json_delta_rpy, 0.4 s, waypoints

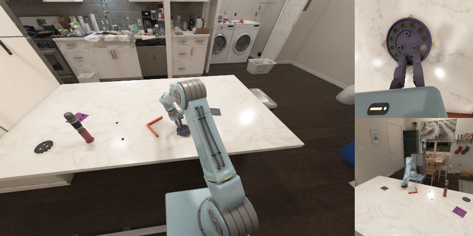R 552 100 797, -40 -35 -85, -65 76 0, 16. Base. Camera 21 175 1397, 71 -8 -70, -12 -99 0

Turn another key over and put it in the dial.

{"arm": {"position": {"x": -1.3, "y": 1.0, "z": -7.0}, "rotation": {"roll": 0.1, "pitch": 0.3, "yaw": -0.1}, "grip": 0.12}}
